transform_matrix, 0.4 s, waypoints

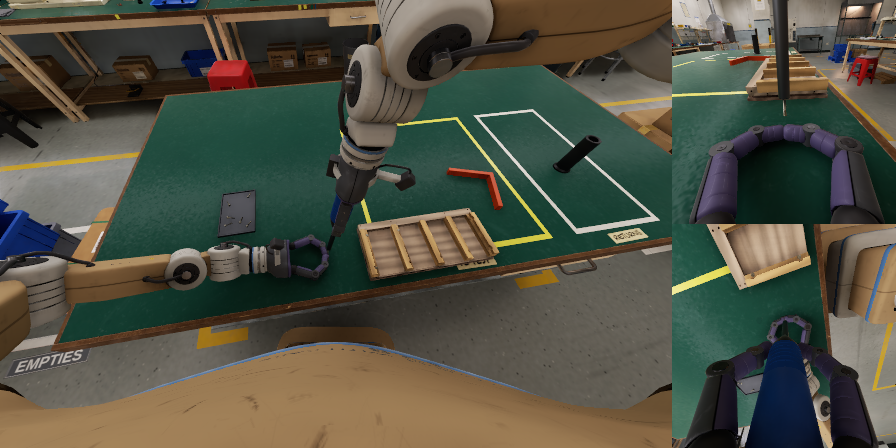R 337 -5 165, -2 18 -98, -98 17 6, 24, tips 0 -20 146, 0 21 147. L 334 17 9, 17 -97 -19, -99 -17 0, 0, tips 0 6 129, 0 -5 130. Base. Head 0 57. Camera 99 1 514, 54 0 -84, 0 -100 0
right matrix: -0.175 -0.984 -0.024 0.337 -0.969 0.167 0.184 -0.005 -0.177 0.055 -0.983 0.165; gripper: 0.024; thumb: 0.000 -0.020 0.146; index: 0.000 0.021 0.147
left matrix: 0.034 -0.986 0.165 0.334 -0.192 -0.169 -0.967 0.017 0.981 0.001 -0.195 0.009; gripper: 0.000; thumb: 0.000 0.006 0.129; index: 0.000 -0.005 0.130
base: 0.000 0.000 0.000
head: 0.001 0.996

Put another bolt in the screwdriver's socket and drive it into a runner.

right matrix: -0.170 -0.985 -0.028 0.327 -0.969 0.162 0.188 -0.045 -0.180 0.059 -0.982 0.185; gripper: 0.009; thumb: 0.000 0.008 0.132; index: 0.000 -0.019 0.124
left matrix: 0.033 -0.986 0.165 0.334 -0.192 -0.169 -0.967 0.019 0.981 0.001 -0.195 0.017; gripper: 0.001; thumb: 0.000 0.005 0.128; index: 0.000 -0.002 0.128
base: 0.000 0.000 -0.001
